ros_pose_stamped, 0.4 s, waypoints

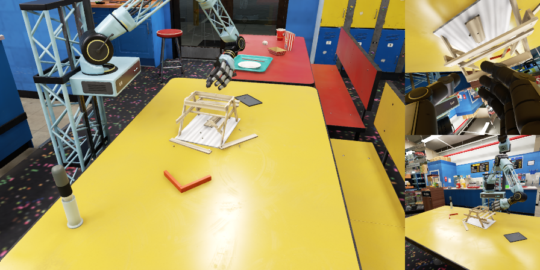R 570 192 172, -33 -78 -53, 73 -57 37, 37, tips 0 -36 176, 30 23 178, 0 24 179, -30 24 179. Base. Camera 729 -1325 729, -13 86 -49, 99 14 -1
pose: {position: {x: 0.5703, y: 0.1922, z: 0.1722}, orientation: {x: 0.820, y: 0.304, z: -0.333, w: 0.351}}
gripper: {position: 0.0365}
thumb: {thumb_x: 0.0000, thumb_y: -0.0361, thumb_z: 0.1763}
index: {index_x: 0.0303, index_y: 0.0234, index_z: 0.1784}
middle: {middle_x: 0.0000, middle_y: 0.0237, middle_z: 0.1785}
ring: {ring_x: -0.0303, ring_y: 0.0236, ring_z: 0.1786}
base: {forward: 0.0000, left: 0.0000, turn_left: 0.000}

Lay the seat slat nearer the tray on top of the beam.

pose: {position: {x: 0.5689, y: 0.2021, z: 0.1422}, orientation: {x: 0.795, y: 0.169, z: -0.251, w: 0.526}}
gripper: {position: 0.0170}
thumb: {thumb_x: 0.0000, thumb_y: -0.0228, thumb_z: 0.1748}
index: {index_x: 0.0303, index_y: 0.0196, index_z: 0.1768}
middle: {middle_x: 0.0000, middle_y: 0.0195, middle_z: 0.1770}
ring: {ring_x: -0.0303, ring_y: 0.0188, ring_z: 0.1771}
base: {forward: 0.0000, left: 0.0001, turn_left: 0.000}
